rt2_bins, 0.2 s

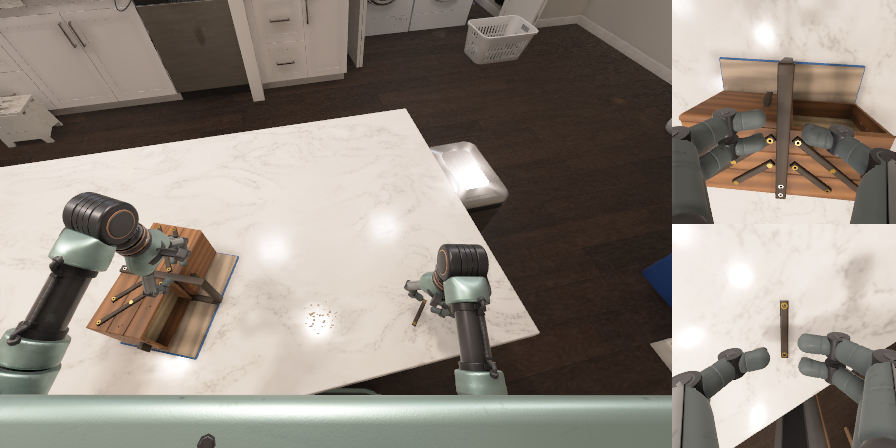R 370 -226 65, 2 1 -100, -48 -88 -2, 23, tips 0 -21 129, 12 19 131, -12 20 131. L 399 360 180, 7 -1 -100, -98 18 -7, 29, tips 0 24 129, 12 -23 130, -12 -23 130. Base. Head 0 56. Camera 123 1 785, 56 0 -83, 0 -100 0

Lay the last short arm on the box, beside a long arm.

0 125 127 110 126 131 123 209 128 128 128 128 128 128 128 128 128 128 128 128 128 128 128 195 128 128 128 128 128 128 128 128 128 128 128 128 128 128
